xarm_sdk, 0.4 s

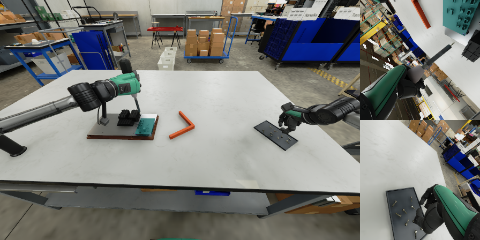R 577 -439 26, 1 -1 -100, 96 -29 2, 3, tips 17 34 106, 18 60 108, 7 43 74, -10 40 66, -21 39 59. L 684 226 197, 95 29 -12, -27 95 16, 0, tips 16 -62 116, 22 -47 118, 5 -32 116, -10 -38 75, -22 -36 73. Base. Head 2 29. Camera 202 3 430, 72 2 -69, 3 -100 -1
right.set_servo_cartesian([577.3, -439.2, 25.7, 179.0, 0.3, 73.4])
right.set_gripper_position(24)
right.move_thumb(17.5, 33.9, 106.3)
right.move_index(18.1, 60.0, 107.9)
right.move_middle(6.7, 43.4, 74.0)
right.move_ring(-9.6, 40.2, 65.8)
right.move_little(-21.0, 38.6, 59.1)
left.set_servo_cartesian([683.8, 225.6, 196.8, 126.6, 78.3, 143.0])
left.set_gripper_position(0)
left.move_thumb(15.9, -62.1, 116.3)
left.move_index(22.2, -46.8, 118.3)
left.move_middle(4.5, -32.2, 116.2)
left.move_ring(-9.7, -37.7, 75.3)
left.move_little(-22.4, -36.3, 72.7)
base.move(0.0, 0.0, 0.0)
head.move(1.5, 28.9)

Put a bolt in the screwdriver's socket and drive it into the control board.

right.set_servo_cartesian([577.0, -439.3, 25.9, 179.0, 0.3, 73.4])
right.move_thumb(17.4, 34.0, 106.3)
right.move_index(18.6, 59.9, 107.8)
right.move_middle(6.7, 43.5, 73.6)
right.move_ring(-9.7, 40.1, 65.8)
right.move_little(-21.0, 38.8, 58.9)
left.set_servo_cartesian([681.3, 224.8, 187.5, 128.2, 78.1, 144.5])
left.set_gripper_position(5)
left.move_thumb(24.4, -74.0, 109.0)
left.move_index(19.2, -36.2, 111.9)
left.move_middle(4.2, -31.7, 116.2)
left.move_ring(-9.9, -39.8, 65.9)
left.move_little(-21.2, -39.3, 59.4)
base.move(0.0, -0.1, 0.0)
